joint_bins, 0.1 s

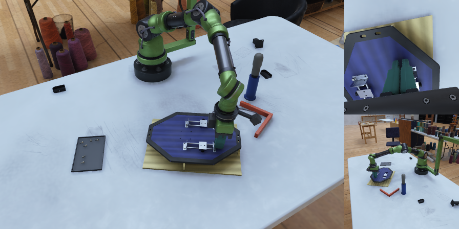R joints -20 60 -48 64 14 87 76, 545 -37 64, -2 -3 -100, 82 -57 0, 6. Camera 1015 -469 768, -64 36 -68, 49 87 -1

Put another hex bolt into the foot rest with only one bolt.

128 128 128 128 128 128 128 57
